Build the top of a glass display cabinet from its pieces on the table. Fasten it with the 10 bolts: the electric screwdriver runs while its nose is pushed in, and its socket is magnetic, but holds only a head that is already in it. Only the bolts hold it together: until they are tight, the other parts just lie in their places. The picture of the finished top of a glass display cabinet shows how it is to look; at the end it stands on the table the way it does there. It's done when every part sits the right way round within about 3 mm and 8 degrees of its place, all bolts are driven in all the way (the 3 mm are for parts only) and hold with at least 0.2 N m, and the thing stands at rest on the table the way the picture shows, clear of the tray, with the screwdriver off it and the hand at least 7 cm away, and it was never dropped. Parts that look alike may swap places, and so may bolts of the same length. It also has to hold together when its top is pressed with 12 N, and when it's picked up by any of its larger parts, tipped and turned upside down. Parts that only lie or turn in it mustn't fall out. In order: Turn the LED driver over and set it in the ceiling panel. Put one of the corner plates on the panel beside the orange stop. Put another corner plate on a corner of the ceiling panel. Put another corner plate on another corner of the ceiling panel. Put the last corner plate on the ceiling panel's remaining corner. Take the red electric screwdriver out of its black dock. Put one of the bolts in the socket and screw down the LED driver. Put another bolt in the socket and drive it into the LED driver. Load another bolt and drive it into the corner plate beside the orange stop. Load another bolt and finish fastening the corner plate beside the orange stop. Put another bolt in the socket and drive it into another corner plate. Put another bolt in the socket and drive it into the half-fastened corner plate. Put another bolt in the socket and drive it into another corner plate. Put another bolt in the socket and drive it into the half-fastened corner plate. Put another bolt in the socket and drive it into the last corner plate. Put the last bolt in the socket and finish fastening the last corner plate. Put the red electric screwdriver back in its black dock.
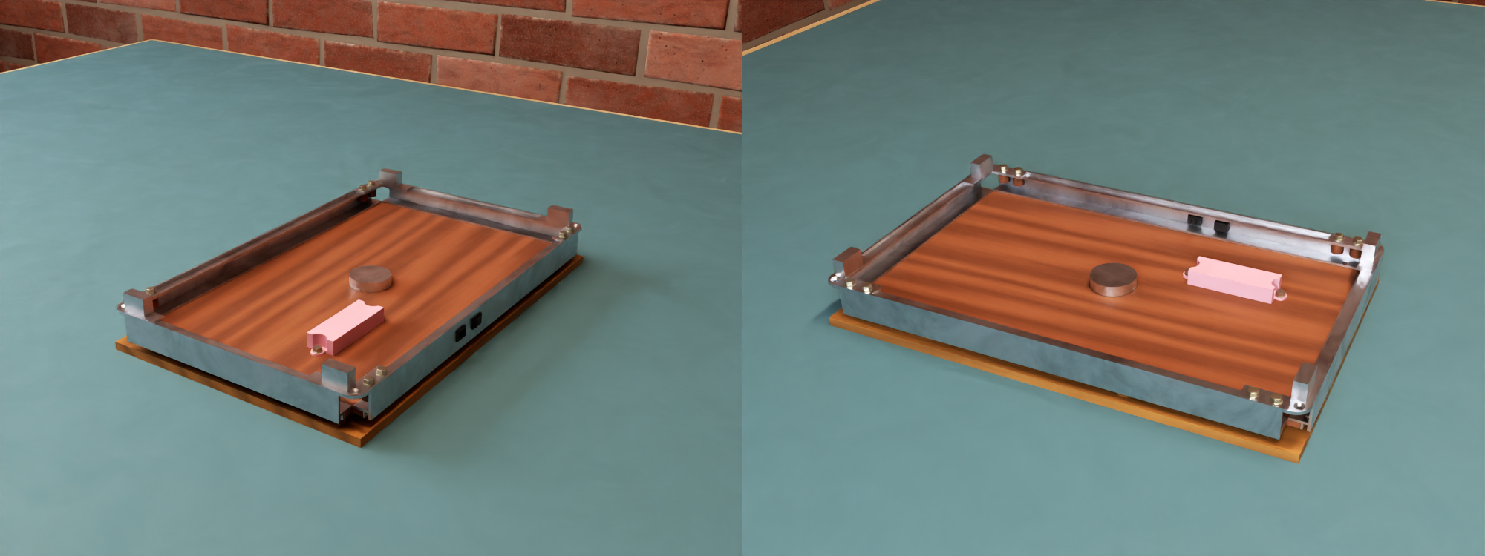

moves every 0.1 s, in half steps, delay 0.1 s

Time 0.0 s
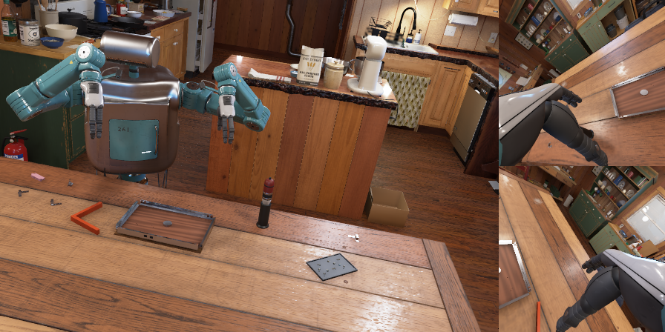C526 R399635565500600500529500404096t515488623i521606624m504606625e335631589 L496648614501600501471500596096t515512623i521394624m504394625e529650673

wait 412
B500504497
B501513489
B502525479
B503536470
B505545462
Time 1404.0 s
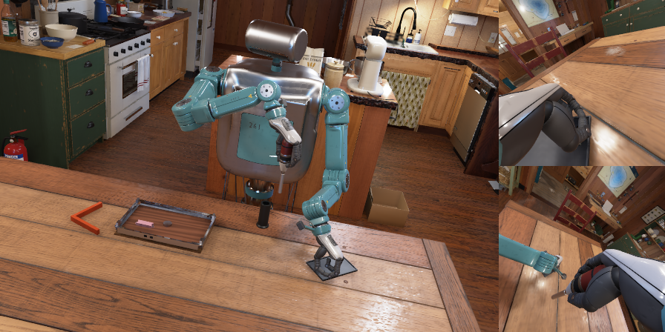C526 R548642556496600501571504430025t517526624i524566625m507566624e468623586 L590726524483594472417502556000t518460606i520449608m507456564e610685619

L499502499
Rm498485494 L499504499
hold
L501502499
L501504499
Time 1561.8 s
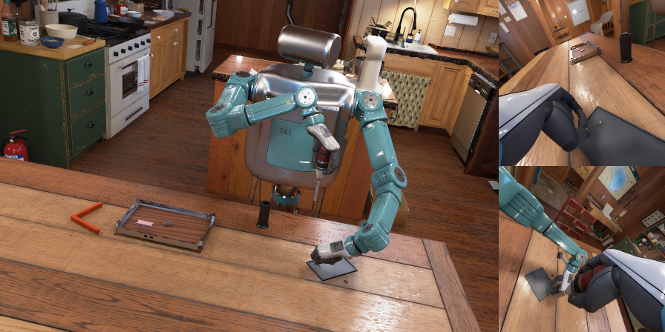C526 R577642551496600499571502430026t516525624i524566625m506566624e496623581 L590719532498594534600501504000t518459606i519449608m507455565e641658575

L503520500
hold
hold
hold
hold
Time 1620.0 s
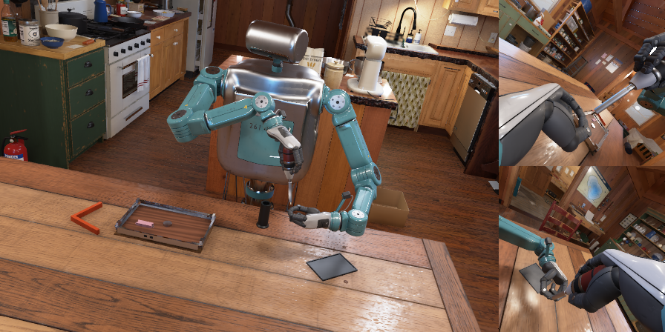C526 R553648557514599491563484424026t515525624i524566625m506566624e464634589 L558684554421505561561496579000t518460606i519450607m507455564e635674611

hold
hold
hold
hold
hold
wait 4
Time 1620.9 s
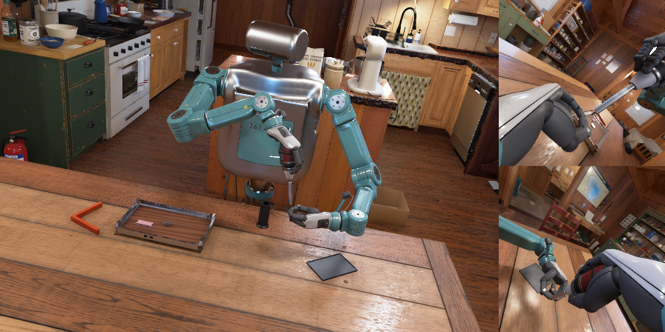C526 R553648557514599491563484424026t515525624i524566625m506566624e464634589 L558684554421505561561496579000t518460606i519450607m507455564e635674611

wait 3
R490502501 L503500494499500499500
R466514498497502500500 L508504479492500497500
R441524494 L505510466482500492500
R423530492496502498500 L481516458470500484500t500500499i500498500m500501503
R414532491496502498500 L452520459459500478500t499504500i499493500m500501504
R408534494494504500500 L427524461448500472500t500506501i499491501m499501508
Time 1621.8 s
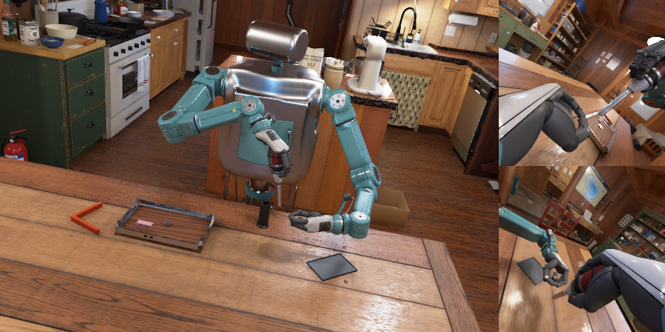C526 R542653556515598488562481424026t515525624i524566625m506566624e453639594 L558686548421517560561503579000t518460606i519450607m507456565e632673606

R408536494494504500500 L413528463442500469500t500505501i499493501
R408538494496504498500 L406530464439500469500m500500505
R407538492496502498500t504533487 L404534465438500467500
R407538495494502500500 L404534465438500467500
R405540497494504500500e433496574 L407534466438498470500
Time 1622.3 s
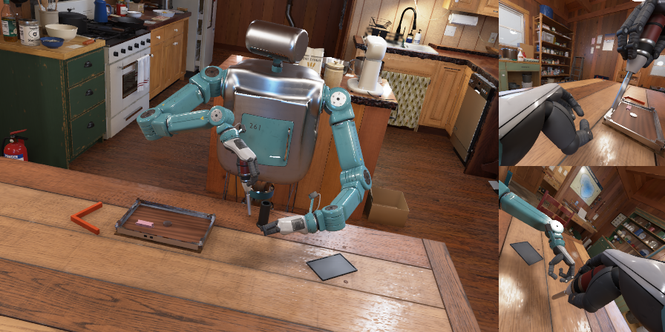C526 R515664553516597482560477423025t516525624i524566625m506566624e429645614 L533697536436568535567527570002t518465607i518441608m507457574e617672594

R405538499494504500500t503533487 L407536468441498470500
R406538501494504500500 L409536471443500470500
R406540501494504500500 L418534475446500473500
R409542501494504500500 L429530478453498478500
R419540503496504501500 L440524481461498481500
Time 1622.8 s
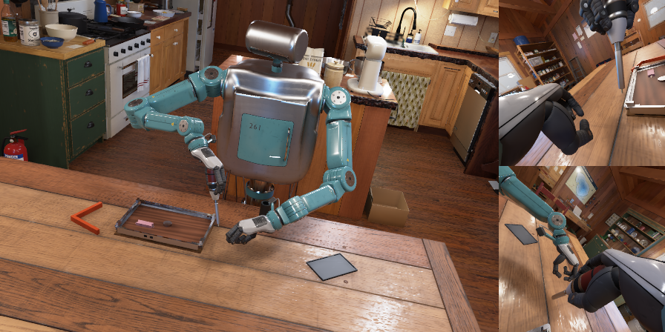C526 R493674553516596477557472423025t516525624i524566625m506566624e417643630 L513707528455589498575539553002t518465607i518440608m507457574e603671591

R432540502496504501500 L457518488471500486500
R450538502 L478510493485500492500
R466536501499502499500
R483532499t502533487
R494526500
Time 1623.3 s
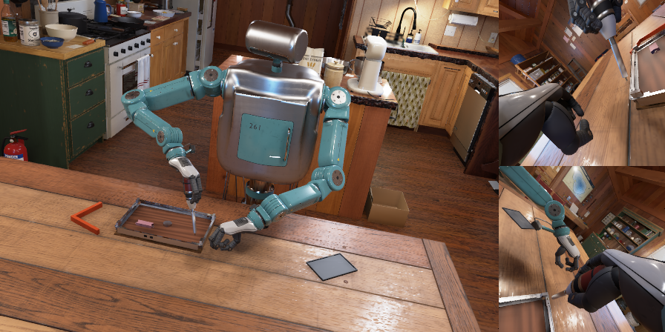C526 R477684553515595474555470422025t516525624i524566625m506566624e411640642 L504711524464591479579542545002t518465607i518440608m507457574e594671590

R501512499499500501500
hold
hold
hold
hold
hold
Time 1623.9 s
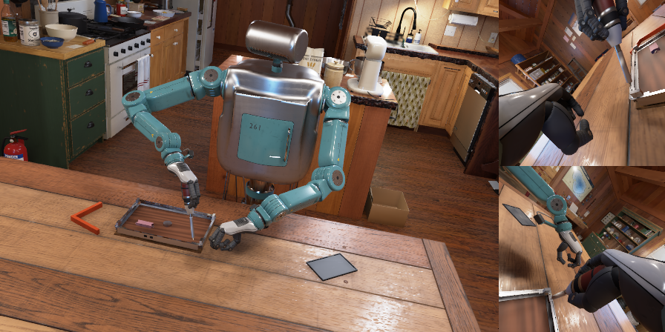C526 R476688553515595473555469422025t516525624i524566625m506566624e412641642 L504711524464591479579541545002t518465607i518440608m507457574e594671590

hold
hold
hold
hold
hold
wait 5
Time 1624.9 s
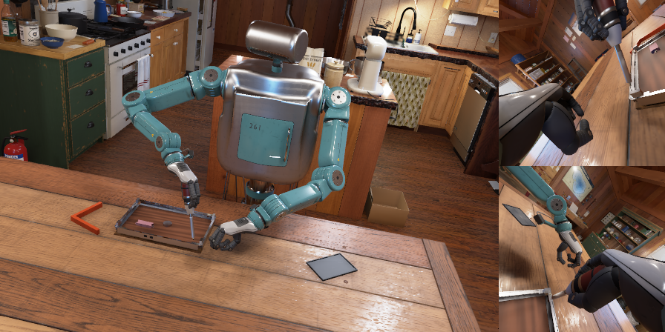C526 R476688553515595473555469422025t516525624i524566625m506566624e412641642 L504711524464591479579541545002t518465607i518440608m507457574e594671590

hold
hold
hold
hold
hold
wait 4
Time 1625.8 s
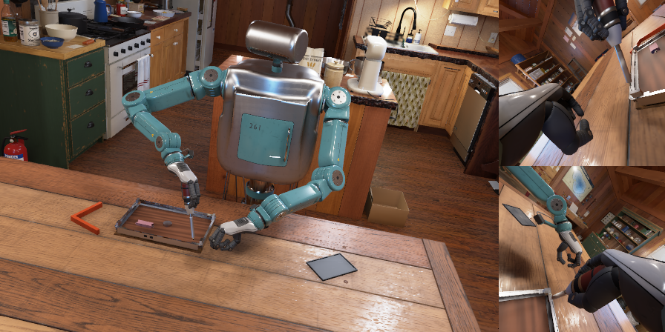C526 R476688553515595473555469422025t516525624i524566625m506566624e412641642 L504711524464591479579541545002t518465607i518440608m507457574e594671590

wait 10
Ri498488497
hold
hold
Ri498487496
hold
hold
hold
hold
hold
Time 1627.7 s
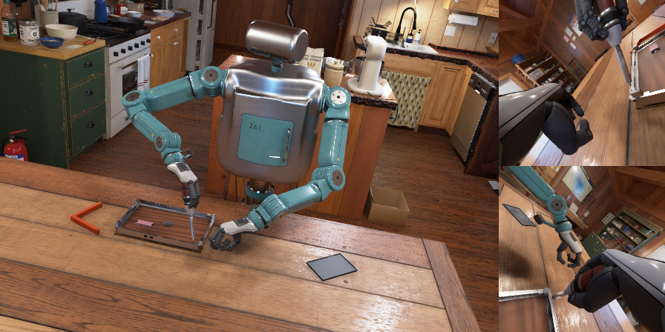C526 R476688553515595473555469422026t516525624i523566625m506566624e412641642 L504711524464591479579541545002t518465607i518440608m507457574e594671590

Rt502533487
hold
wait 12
R500502497
R502508493
R502508493t501533487
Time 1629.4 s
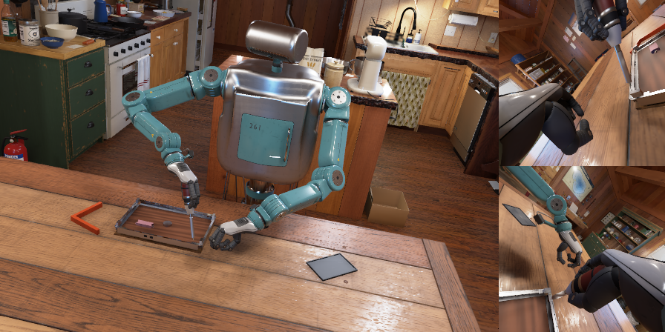C526 R476688553515595473555469422026t516525624i523566625m506566624e412642642 L504711524464591479579541545002t518465607i518440608m507457574e594671590

R502506496
R501504499
R500504500t502533487
hold
R500500500
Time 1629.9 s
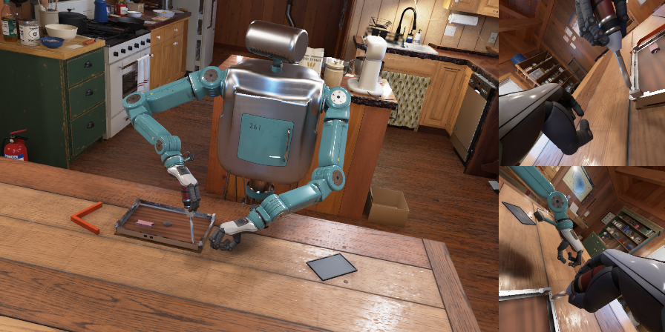C526 R477690552515595473555469422025t515525624i523566625m506566624e413643641 L504711524464591479579541545002t518465607i518440608m507457574e594671590

hold
R499502501
hold
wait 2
R500502503t503533487
R500504503
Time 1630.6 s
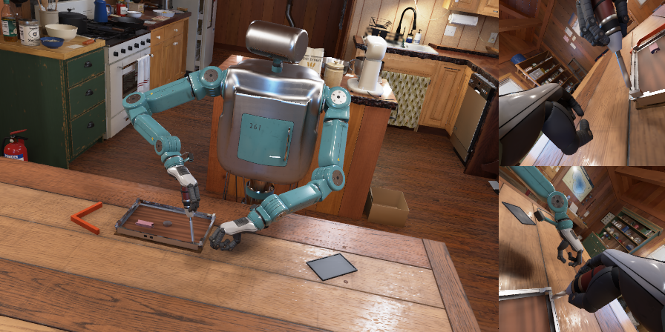C526 R476690552515595473555469422025t515525624i523566625m506566624e413643641 L504711524464591479579541545002t518465607i518440608m507457574e594671590

R499502501
R503498494506500503500
R508496485512500508500
R514494477519500512500
R520494471523500517500
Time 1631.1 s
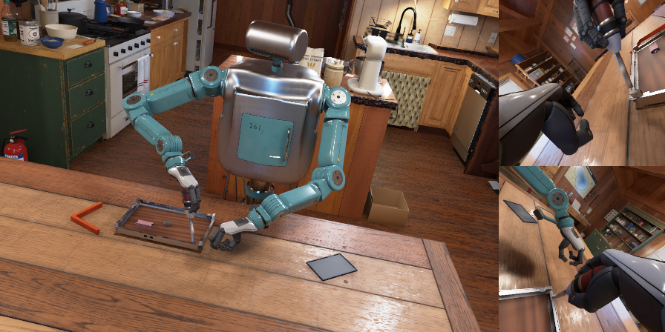C526 R478690550511597480556478420025t516525624i523566625m507566624e415643636 L504711524464591479579541545002t518465607i518440608m507457574e594671590

R523494469526500520500
R524492467526500520500
R518494473519500515500
R514496479514500512500
Ri499488496e514490474
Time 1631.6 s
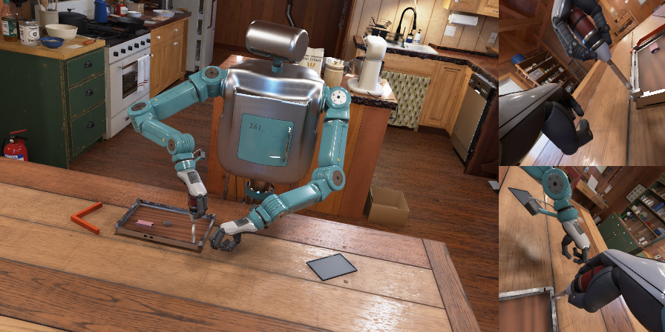C526 R482690543496600500558502418025t516525624i523566625m507566624e424643619 L504711524464591479579541545002t518465607i518440608m507457574e594671590

R503498494501500501500
hold
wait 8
R500500500
R500502500
R500504500
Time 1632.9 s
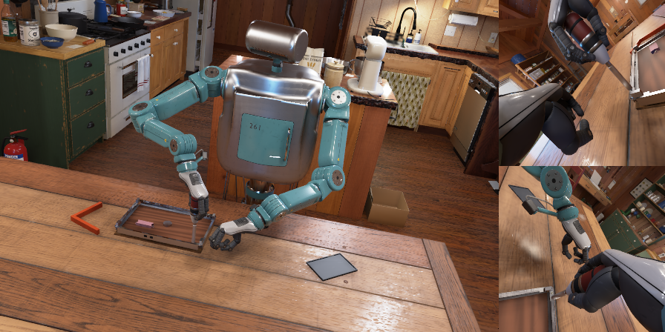C526 R483690543495600501557504418025t516525624i524566625m507566624e424642617 L504711524464591479579541545002t518465607i518440608m507457574e594671590

R500506500
Rt503534487
hold
hold
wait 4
Rt504534487
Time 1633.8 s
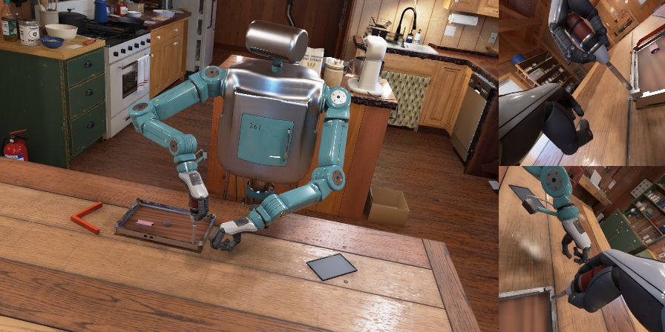C526 R483690543495600501557504418025t516525624i524566625m507566624e424643617 L504711524464591479579541545002t518465607i518440608m507457574e594671590

R500508500
R500510500
R500512500
R500512500
R500514500
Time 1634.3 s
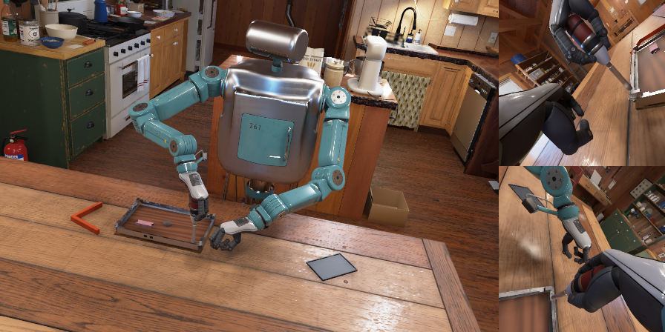C526 R483691543495600501557504418025t516525624i524565625m507565624e424643617 L504711524464591479579542545002t518465607i518440608m507457574e594671590

hold
R501512501
Rm499487495
hold
R499512501
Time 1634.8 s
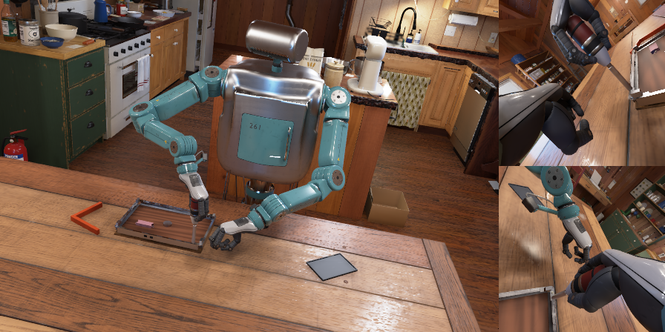C526 R483691543495600501557504418025t516525624i524565625m506565624e425643617 L504711524464591479579542545002t518465607i518440608m507457574e594671590

hold
R499512501
hold
hold
hold
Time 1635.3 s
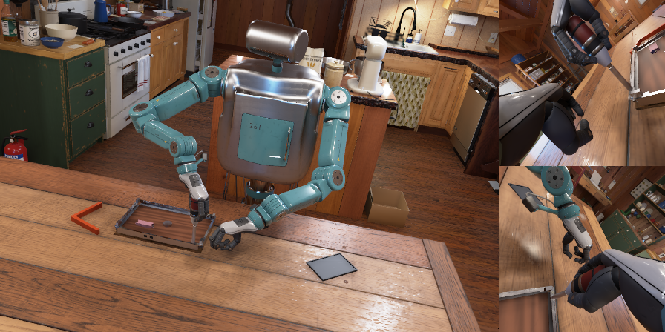C526 R483691543495600501558504418025t516525624i524565625m506565624e425643617 L504711524464591479579542545002t518465607i518440608m507457574e594671590

R500512500
hold
hold
R500512500
hold
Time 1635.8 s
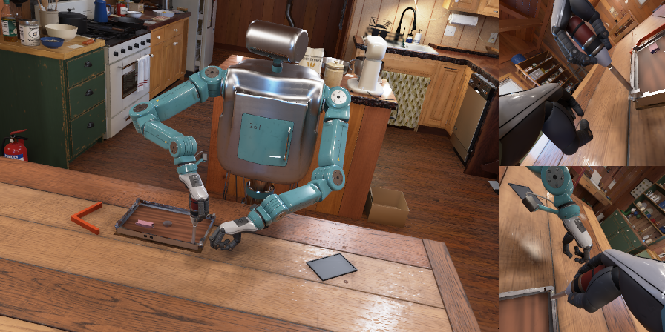C526 R483692543495600501558504418025t516525624i524565625m506565624e425643617 L504711524464591479579542545002t518465607i518440608m507457574e594671590

hold
R500512500
Rt502534487
R499514501
hold
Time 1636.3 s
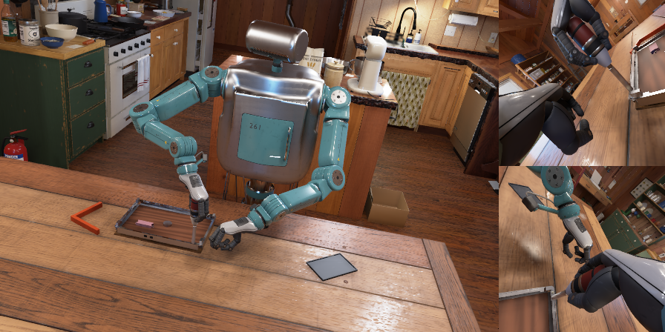C526 R483692543495600501558504418025t516525624i524565625m506565624e425643617 L504710524464591479579542545002t518465607i518440608m507457574e594671590

hold
hold
hold
hold
hold
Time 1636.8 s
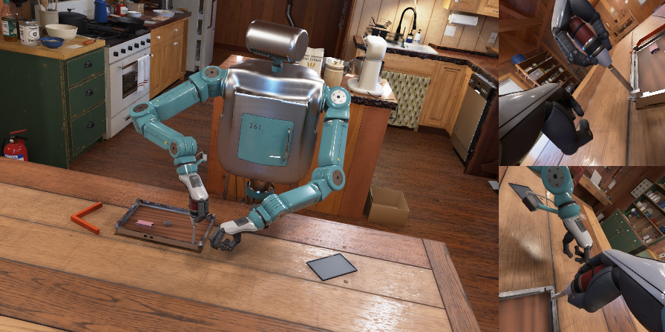C526 R483692543495600501558504418025t516525624i524565625m506565624e425643617 L504710524464591479579542545002t518465607i518440608m507457574e594671590

hold
Rt505534486i497490497
Rt510535487m499486494
hold
hold
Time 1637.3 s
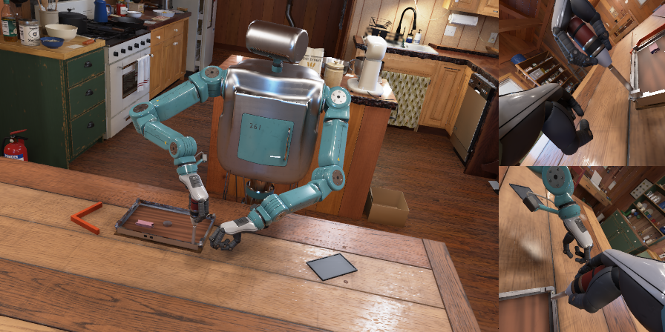C526 R483692543495600501558503418026t515525624i523565625m506565624e425643617 L504710524464591479579542545002t518465607i518440608m507457574e594671590

hold
hold
hold
hold
R499508501
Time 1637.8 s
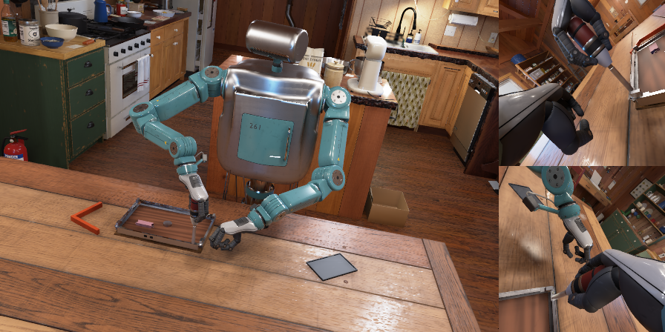C526 R483692543495600501558503418026t515525624i523565625m506565624e425643617 L504710524464591479579542545002t518465607i518440608m507457574e594671590

R499504501
R497500503t505535486
R496500504496500498500
R492502510492500494500
R489504515486500491500
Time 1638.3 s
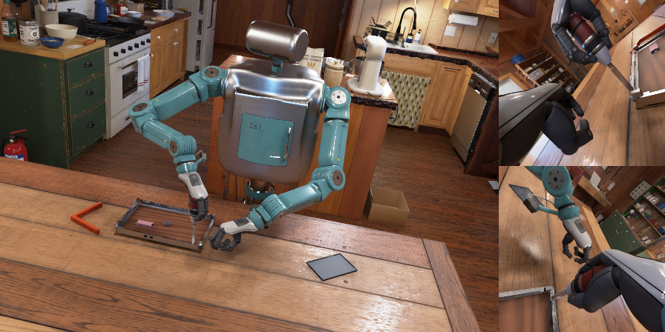C526 R482691543496600499558502418026t517525624i523566625m506565624e424643618 L504711524464591479579542545002t518465607i518440608m507457574e594671590

R485506522481502488500t503534486 L500500500
R482508527477502483500
R482510527477500483500
R483510526478500485500i499488497
R485510522481500488500
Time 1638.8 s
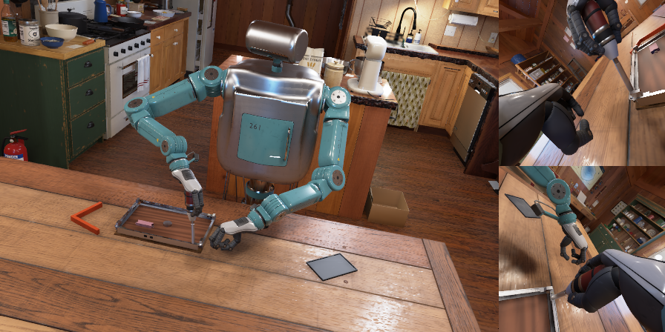C526 R479692549510597480556478420025t517525624i523566625m506565624e415644635 L504710524464591479579542545002t518465607i518440608m507457574e594671590

R486510521484500488500
R488510519486500488500
R489508515489498491500
R494504511493498495500
R497500508
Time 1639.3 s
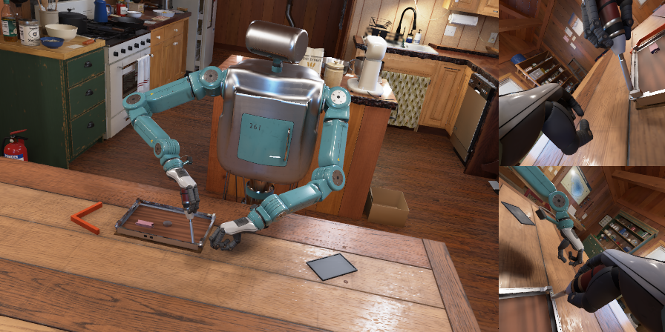C526 R476693553517593469554464424025t517526624i524566625m506566624e412643643 L504711524464591479579541545002t518465607i518440608m507457574e594671590

R498496504
R500492503t502533487
R500488500
R499484499
R500488500
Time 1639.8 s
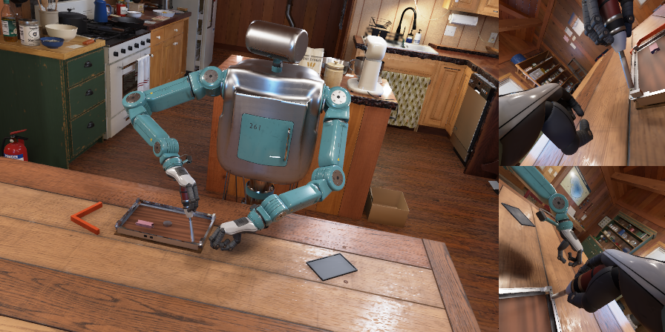C526 R476691553518593469554464424025t517525624i524566625m506566624e412643644 L504711524464591479579541545002t518465607i518440608m507457574e594671590

hold
R500496500t501534486
hold
hold
hold
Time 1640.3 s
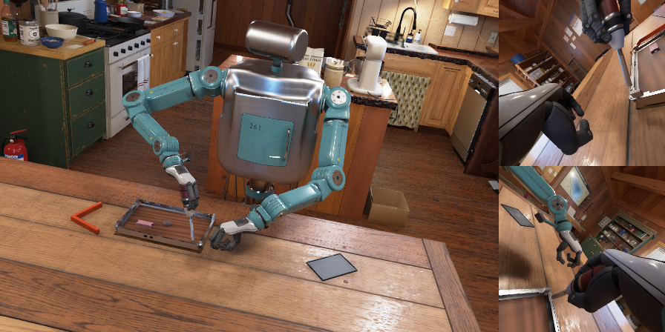C526 R476690553518593469554464424025t517526624i524566625m506566624e412642644 L504711524464591479579541545002t518465607i518440608m507457574e594671590

hold
hold
hold
hold
hold
R499498501501500499500t501533487
hold
R500498500
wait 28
Rt501533487
hold
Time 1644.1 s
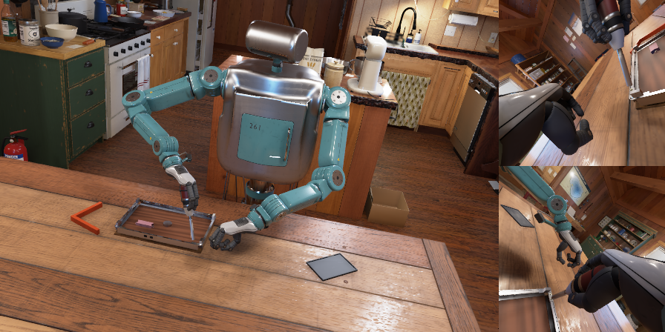C526 R476690553518593469554464424025t516525624i524566625m506566624e411642644 L504711524464591479579541545002t518465607i518440608m507457574e594671590

hold
hold
hold
hold
Ri498487496
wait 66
Ri497487496
hold
hold
hold
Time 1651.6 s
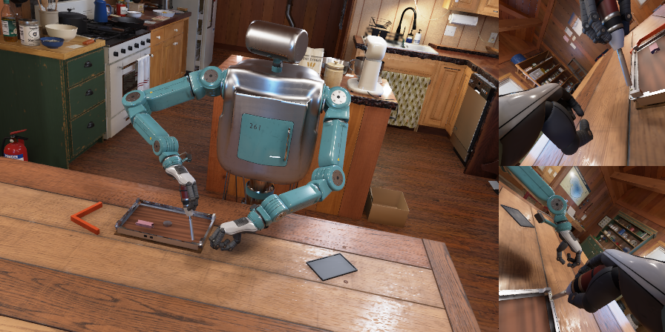C526 R476690553518593469554464424026t516525624i523566625m506566624e411642644 L504711524464591479579541545002t518465607i518440608m507457574e594671590

hold
hold
hold
hold
hold
hold
hold
Rt501533487i499487496
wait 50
R507494505500498503500 L503492500
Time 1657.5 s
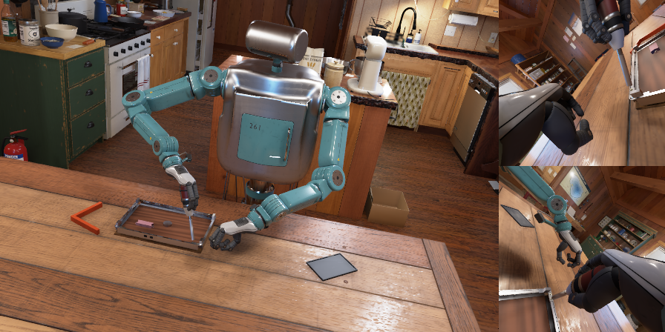C526 R476690553518593469554464424025t516525624i524566625m506566624e411642644 L504711524464591479579541545002t518465607i518440608m507457574e594671590

R531482513501490504500 L514472501501498499500
R556468520503482506500 L530456503502496496500
R571458525505476509500t502533487 L551450505503496494500
R581454527504472510500 L569452508507494493500
R588456529505468512500 L581456513509492492500
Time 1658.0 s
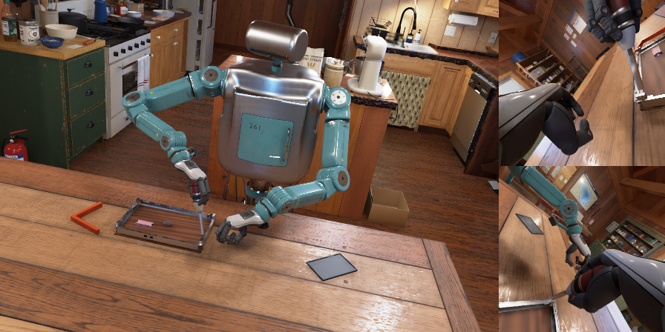C526 R487684558517595474566469431025t516525624i524566625m506566624e413642637 L512702525468592480579538548002t518465607i518440608m507457574e604671591

R593458532506464513500 L587460516509490489500e572490502
R595458533508460515500 L590458513509490489500
R597460536508458515500 L590458513511490488500
R597466536509456516500 L590458516512490489500
R596470537509454516500e566482408 L590458516511490488500
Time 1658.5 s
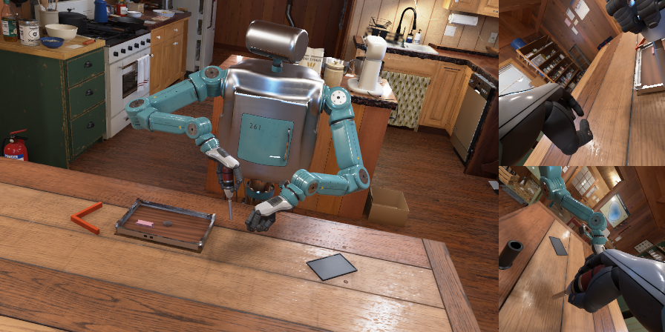C526 R510674566512598483587481454025t516525624i524566625m506566624e421642621 L533692528477596484577528557002t518465607i518440608m507457574e618669591

R597472536509454516500 L594458517511490488500
R593474534508456517500 L595460519511488488500
R586476533508458515500 L593460519511488488500
R575478529506464513500 L591458517511488488500
R561482526505470509500 L587456519509488489500
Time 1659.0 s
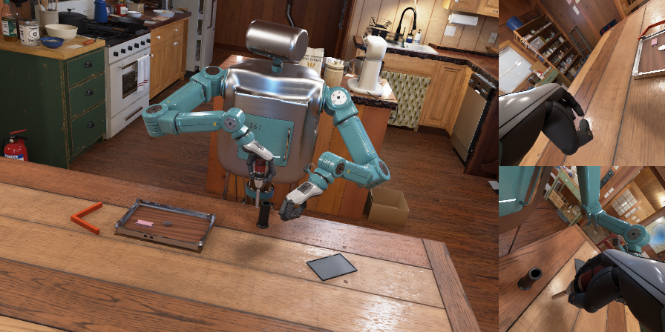C526 R536667576501600495600499495025t516526624i524566625m506566624e446636596 L560679533490599491572514568002t518465607i518440608m507457574e639659594

R546486521504478507500 L583458520509490489500
R524492511501488504500 L574464516509490489500
R508496503 L566470513508490490500
L553474511506492492500
L539480508506494495500
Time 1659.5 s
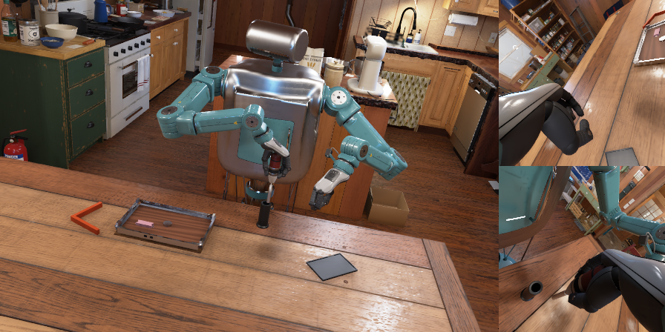C526 R544666580496600497600504509025t516526624i524566625m506566624e454634592 L581670538499600497566503575002t518465607i518440608m507457574e650650598

L522488504
hold
L500500500
hold
Ri498487496
hold
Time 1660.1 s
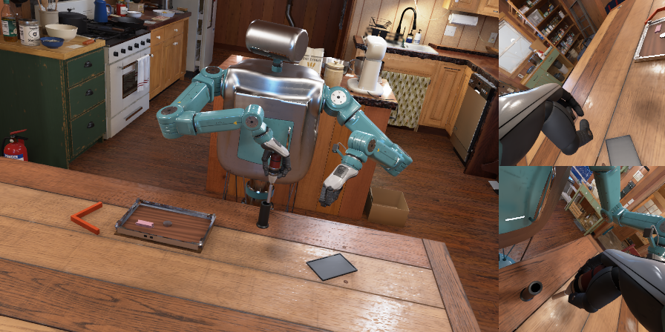C526 R544666580496600496600504509025t516526624i524566625m506566624e454634592 L585668539501600500565500576002t518465607i518440608m507457574e652649599

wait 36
Rt503533487
hold
hold
hold
Rt502533487
hold
hold
hold
hold
hold
hold
R498498507
R499502523
R498504537501500499500
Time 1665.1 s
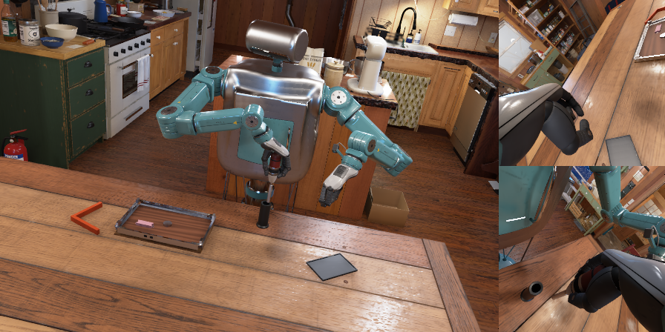C526 R544666581496600496600504509025t516525624i524566625m506566624e453634592 L585668539501600500565500576002t518465607i518440608m507457574e652649599

R498506545
R496510544
R497514538
R499518528
R498522518
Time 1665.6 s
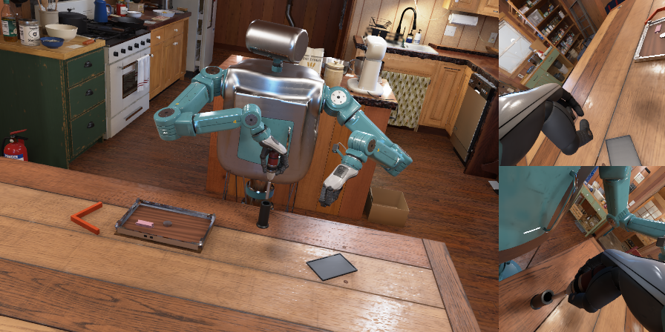C526 R543669592497600497600503509025t516526624i524566625m506566624e451637594 L585668539501600500565500576002t518465607i518440608m507457574e652649599

R498520510
R500510503
hold
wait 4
R500500500
R500504500
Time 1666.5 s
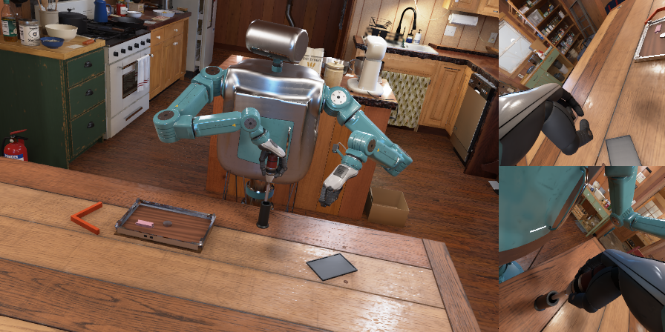C526 R543672593497600497600503509025t516526624i524566625m506566624e450639595 L585668539501600500565500576002t518465607i518440608m507457574e652649599

R500508500e496500501
R500510500
R500510500
R500510500
R500510500
